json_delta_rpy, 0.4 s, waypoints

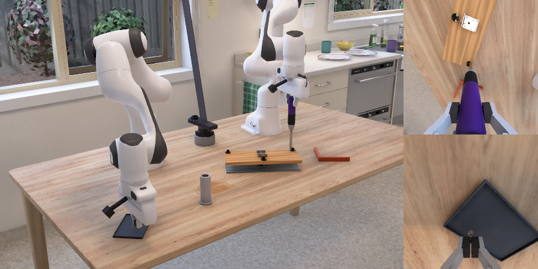R 550 -670 36, 0 0 -100, -100 4 0, 2. L 429 139 267, 0 -1 -100, -96 26 0, 30. Camera 1762 -1279 768, -77 55 -31, 59 81 -2

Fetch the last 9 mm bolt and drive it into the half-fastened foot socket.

{"right": {"position": {"x": -9.1, "y": 34.5, "z": 31.3}, "rotation": {"roll": 1.9, "pitch": -0.1, "yaw": -9.4}, "grip": 0.00}, "left": {"position": {"x": -3.3, "y": 1.6, "z": -1.0}, "rotation": {"roll": -0.1, "pitch": 0.1, "yaw": 0.0}, "grip": 0.00}}
